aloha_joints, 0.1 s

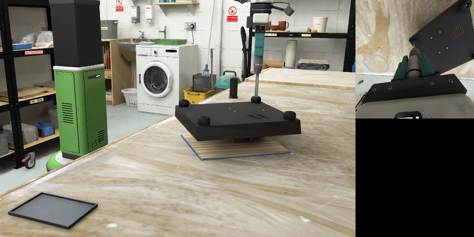R joints -43 75 92 100 -75 -91 108, 768 -76 276, -1 -1 -100, 26 -97 0, 31. Torso joints 563. Base. Camera 1099 -1311 375, -44 86 -26, 89 46 0
[-0.753, 1.305, 1.607, 1.750, -1.316, -1.587, 1.881, 0.33, 0.563, 0.000, 0.000, 0.000]

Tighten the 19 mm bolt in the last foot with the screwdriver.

[-0.751, 1.302, 1.611, 1.742, -1.315, -1.586, 1.885, 0.00, 0.562, 0.000, 0.000, 0.000]
